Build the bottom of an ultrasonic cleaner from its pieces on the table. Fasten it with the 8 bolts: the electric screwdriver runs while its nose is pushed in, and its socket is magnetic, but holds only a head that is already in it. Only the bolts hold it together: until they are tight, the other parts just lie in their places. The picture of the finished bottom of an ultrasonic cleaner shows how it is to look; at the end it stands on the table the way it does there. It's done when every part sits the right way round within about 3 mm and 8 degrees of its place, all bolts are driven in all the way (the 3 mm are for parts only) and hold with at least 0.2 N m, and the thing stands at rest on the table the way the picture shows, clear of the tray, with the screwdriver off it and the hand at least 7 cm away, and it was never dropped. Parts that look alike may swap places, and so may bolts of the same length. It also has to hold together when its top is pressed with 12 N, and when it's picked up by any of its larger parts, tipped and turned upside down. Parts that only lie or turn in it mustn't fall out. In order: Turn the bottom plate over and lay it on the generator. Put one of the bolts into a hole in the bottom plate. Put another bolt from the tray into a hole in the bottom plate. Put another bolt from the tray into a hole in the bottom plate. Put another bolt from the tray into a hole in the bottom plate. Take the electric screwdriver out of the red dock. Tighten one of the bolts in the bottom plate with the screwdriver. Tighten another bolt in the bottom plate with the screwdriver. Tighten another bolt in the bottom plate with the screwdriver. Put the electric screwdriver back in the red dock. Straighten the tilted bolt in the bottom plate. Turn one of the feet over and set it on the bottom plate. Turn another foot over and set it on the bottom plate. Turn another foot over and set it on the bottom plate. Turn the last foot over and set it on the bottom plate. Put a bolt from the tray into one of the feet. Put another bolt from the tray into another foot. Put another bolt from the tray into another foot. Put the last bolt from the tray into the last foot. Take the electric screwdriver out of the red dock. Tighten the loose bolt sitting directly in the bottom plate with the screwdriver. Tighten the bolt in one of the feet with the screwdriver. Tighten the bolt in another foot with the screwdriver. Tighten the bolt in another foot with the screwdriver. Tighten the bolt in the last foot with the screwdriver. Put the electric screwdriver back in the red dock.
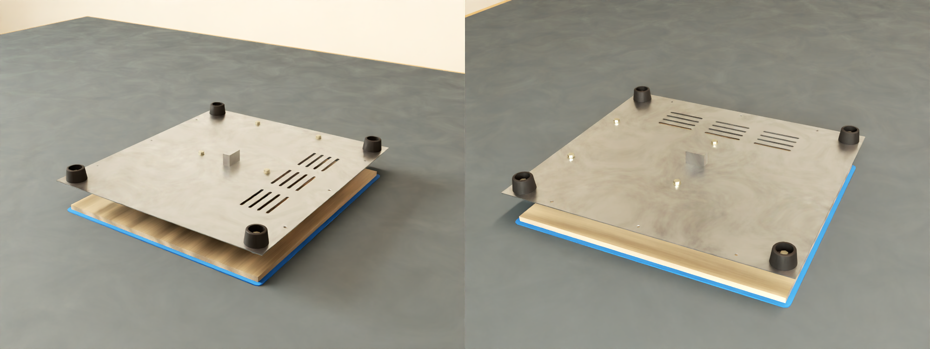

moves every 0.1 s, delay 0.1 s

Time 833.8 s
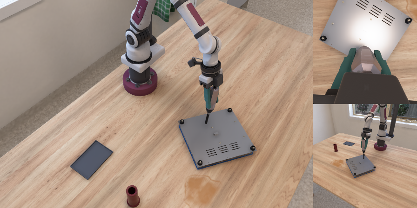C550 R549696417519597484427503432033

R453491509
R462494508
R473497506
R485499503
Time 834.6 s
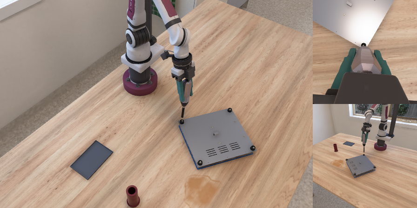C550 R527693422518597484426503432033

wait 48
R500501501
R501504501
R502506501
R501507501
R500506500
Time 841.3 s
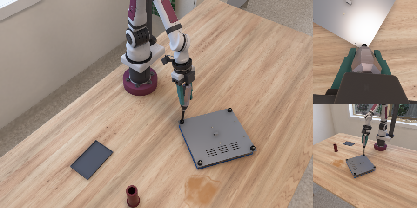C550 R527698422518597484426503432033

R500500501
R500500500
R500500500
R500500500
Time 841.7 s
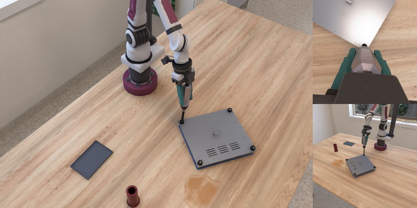C550 R527699422518597484426503432033

hold
R500500500
hold
R500500500
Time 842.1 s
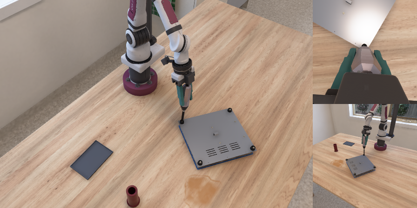C550 R527699422518597484426503432033

hold
hold
hold
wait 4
R499500499
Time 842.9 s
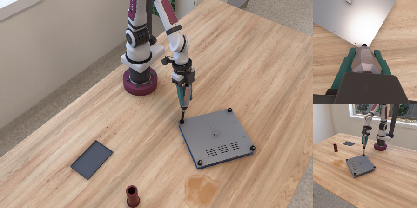C550 R527699422518597484426503432033

R499499499
R499499498
hold
R499499499
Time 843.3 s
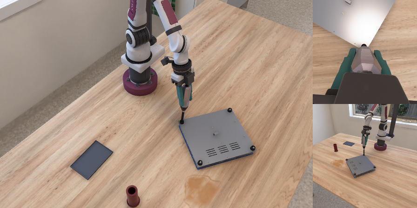C550 R527699421518597484426503432033

R499499499
R500500499
R501500499
R502500500
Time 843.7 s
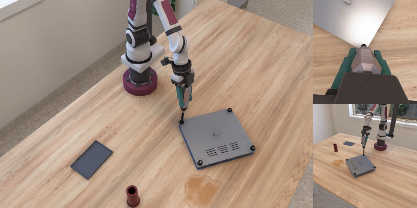C550 R527700421518597484426503432033

R501500501
R500500502
R499500503
R499499502
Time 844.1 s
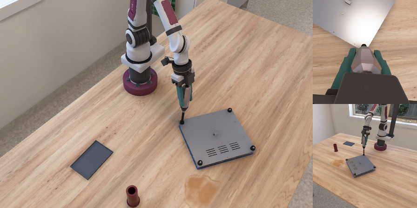C550 R527700422518597483426502432033

R498499501
R499499499
R499499498
hold
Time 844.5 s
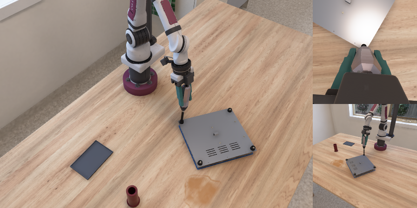C550 R527700422518597484426503432033

R501499499
hold
R501500500
hold
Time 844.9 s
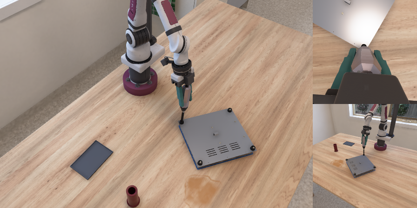C550 R527700421518597484426503432033

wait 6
R500501500
R500502500
R500504500
hold
hold
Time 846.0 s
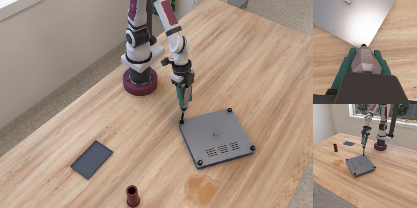C550 R527700421518597484426503432033

hold
R500503500
hold
hold
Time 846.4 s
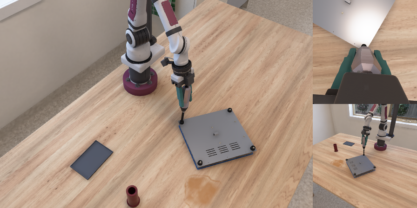C550 R527700421518597484426503432033

hold
R500503500
hold
hold
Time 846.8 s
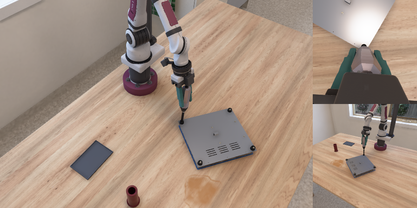C550 R527701421518597484426503432033

hold
R500503500
hold
hold
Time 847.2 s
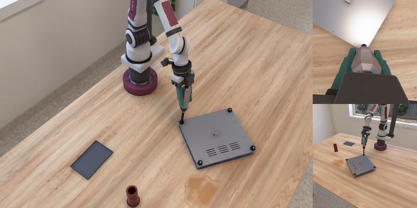C550 R527701421518597484426503432033

hold
R500503500
hold
hold
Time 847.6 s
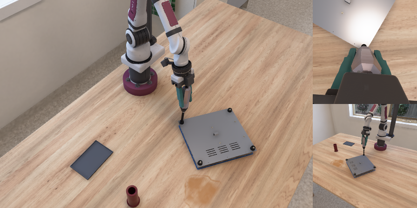C550 R527701421518597484426503432033

R500503500
hold
hold
hold
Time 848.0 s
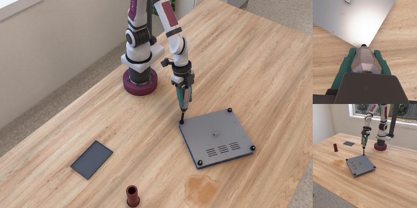C550 R527701421518597484426503432033

R500503500
hold
hold
hold
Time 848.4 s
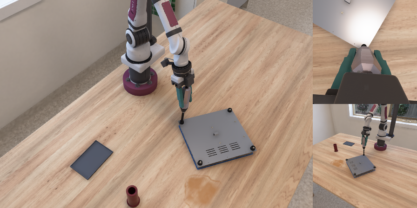C550 R527701421518597484426503432033

R500503500
hold
hold
R500503500
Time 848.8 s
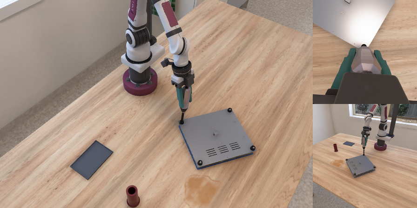C550 R527701421518597484426503432033

hold
hold
R500503500
hold
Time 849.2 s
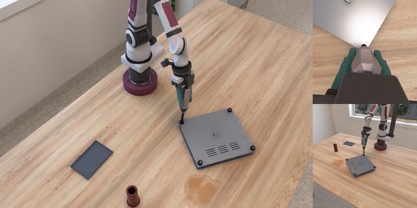C550 R527701421518597484426503432033

R500504500
hold
hold
R500503500
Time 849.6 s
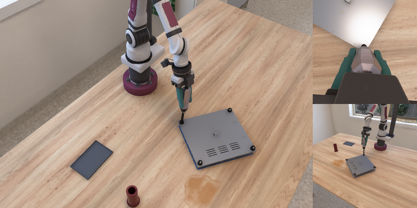C550 R527702421518597484426503432033

hold
hold
hold
hold
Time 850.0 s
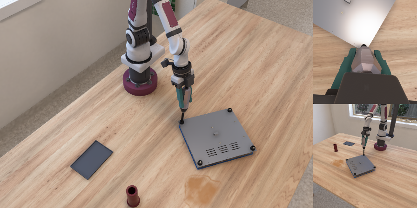C550 R527702421518597484426503432033

R500503500
hold
hold
hold
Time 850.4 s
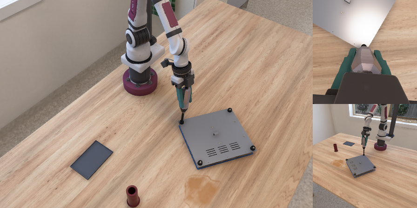C550 R527702421518597484426503432033

R500503500
hold
hold
hold
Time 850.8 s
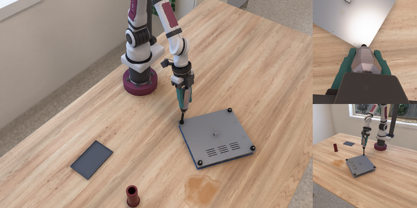C550 R527702421518597484427503432033

hold
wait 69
R500501500
R500495501
R504488502
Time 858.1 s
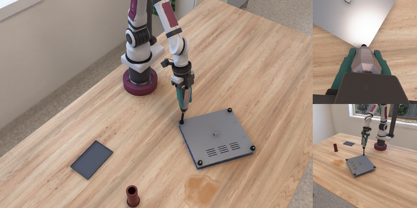C550 R527701421518597484426503432033

R516485505
R529484508501500499500
R539487511
R544491513501499499500
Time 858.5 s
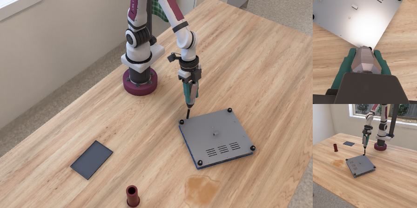C550 R537695424518597484426502433033

R546494514
R546495514
R545495513
R546495513
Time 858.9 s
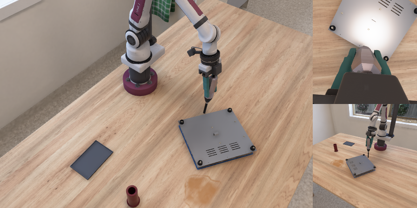C550 R556694430517597485427502432033

R546495514500500499500
R545495515
R540495514
R534496513499500498500
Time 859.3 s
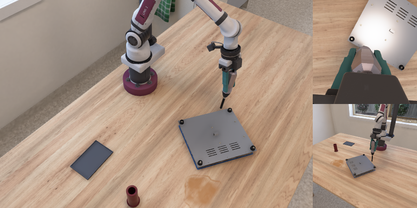C550 R572692435517597484427502432033

R525499509
R517501506
hold
R503499501
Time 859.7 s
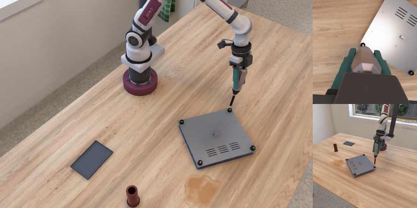C550 R581693438518597484427502432033

R500498500500501500500
R500499500
R500499500500500500500
hold
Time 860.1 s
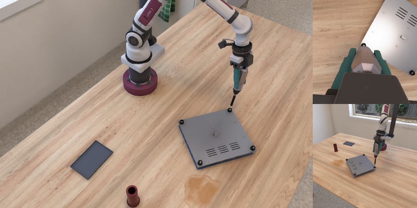C550 R581693438518597483426502433033

hold
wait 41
R501502500
R501505499
R500507499
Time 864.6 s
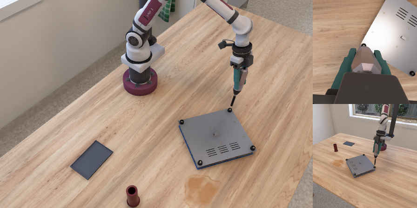C550 R581693438519597483426503432033

R500507500
R500507500
R500506500
R500504500
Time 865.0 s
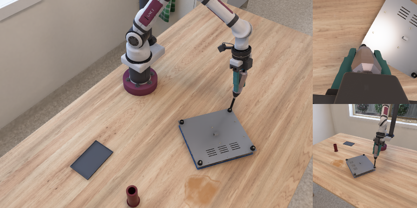C550 R581697438518597483426503432033

R500503500
hold
hold
hold
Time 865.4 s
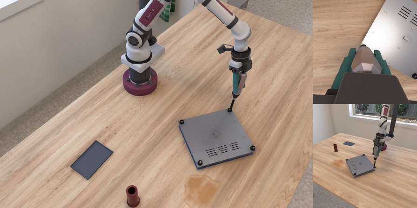C550 R581698438519597483426503432033

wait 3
R500500500
R500501500
R500501500
R500501500
R500501500
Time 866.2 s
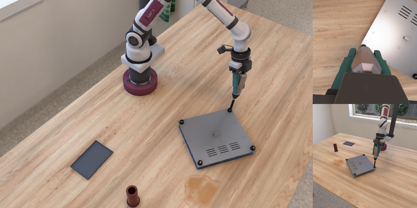C550 R581699438519597483426503432033

hold
R500501500
hold
hold
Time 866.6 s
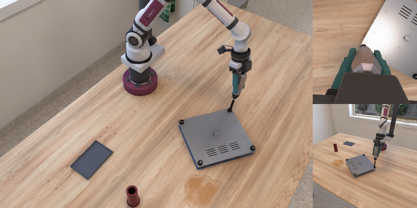C550 R581699438518597484426503432033

R500500500
hold
hold
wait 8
R499500500
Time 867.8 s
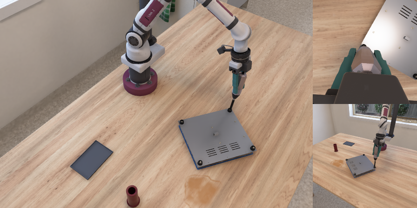C550 R581699438518597484426503432033

R499499501
hold
R500499501
R500499502
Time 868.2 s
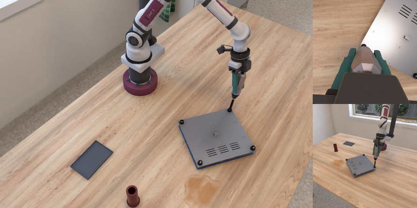C550 R581699438518597484426503433033

R499499501
R499500500
R499500498
R500500498
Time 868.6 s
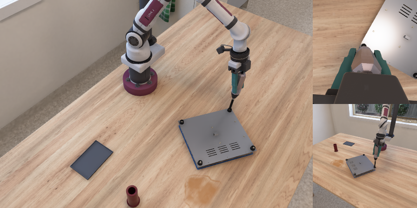C550 R581699438519597484426503432033

R501500498
R502499499
hold
R502500500
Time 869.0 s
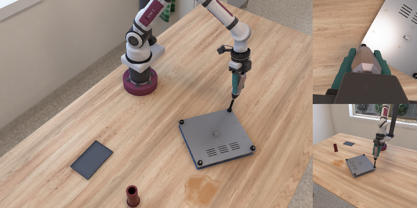C550 R581699438518597484426503432033

R501500501
R501500502
R500499501
R499500500
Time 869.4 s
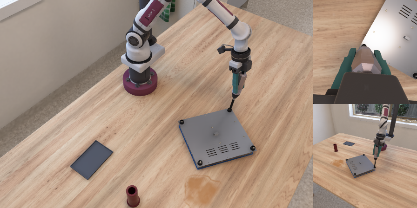C550 R581699438518597483426502432033

hold
hold
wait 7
R500500498
R500500497
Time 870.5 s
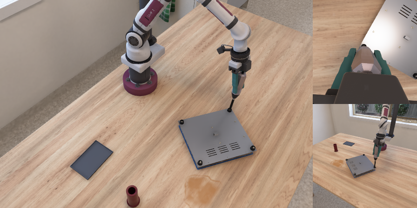C550 R581699438518597483426502432033

R501500498
R502500500
hold
R501500501
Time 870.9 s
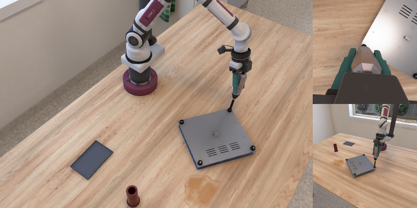C550 R581699438518597484426503432033

R500500502
R499500502
R498500501
R498500499
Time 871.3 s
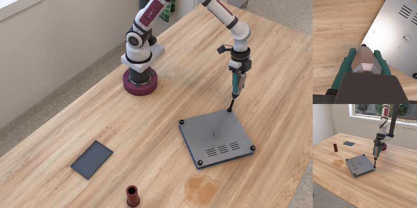C550 R581699438518597483426502432033

R499499498
R500499498
hold
R501499501
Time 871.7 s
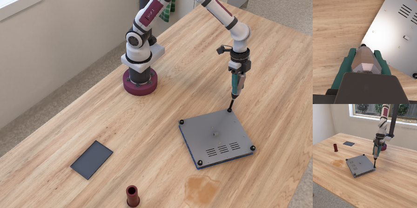C550 R581699438518597484426503433033

R502500501
R501500501
hold
hold
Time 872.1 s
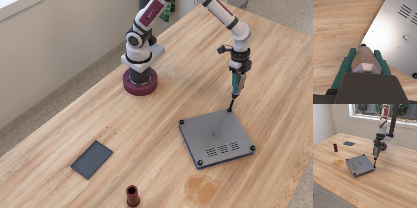C550 R581699438518597483426502432033

hold
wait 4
R500498500
R500495501
R500491500500497500500
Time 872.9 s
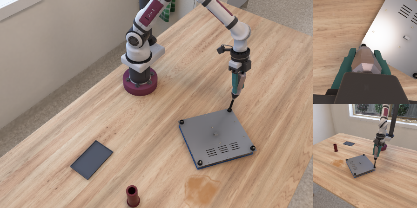C550 R581699438518597484426503433033

R500491500500492500500
R500492500500487500500
R501492500500483500500
R501491500500481500500
